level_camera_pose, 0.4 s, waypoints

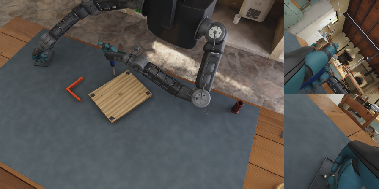R -700 1155 1021, -3 100 0, -100 -3 5, 3, tips 17 34 106, 18 60 108, 6 44 75, -10 40 66. L -192 831 871, -44 -4 90, 89 4 44, 0, tips 65 -96 79, 22 -37 73, 5 -37 74, -11 -35 72. Base. Camera 1172, 0 84 54, 100 0 0
R325789505497600500400497505003t500500500i500500500m500500500r500500500 L452708468456496590589504544000t500500500i500500500m500500500r500500500 B500500500

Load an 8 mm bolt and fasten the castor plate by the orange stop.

R325792502496600500401496510002m500500499 L452708468456496590590504544000i500498496m500498494r500498496
